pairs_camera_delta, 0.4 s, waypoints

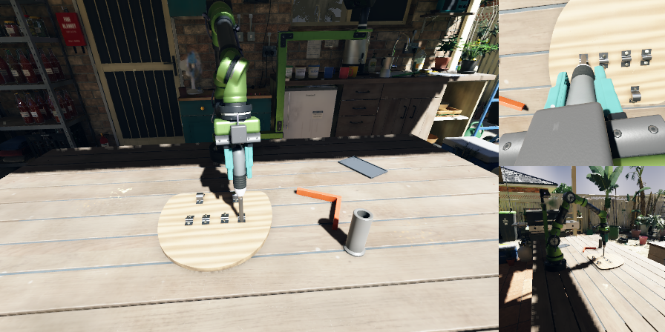R -23 15 528, 4 95 32, -99 9 -13, 32. Camera 422, -2 -88 -47

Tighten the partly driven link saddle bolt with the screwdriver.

position x=+0 y=+5 z=+2 rotation rx=+0.0 ry=+0.1 rz=+0.1 grip=-31
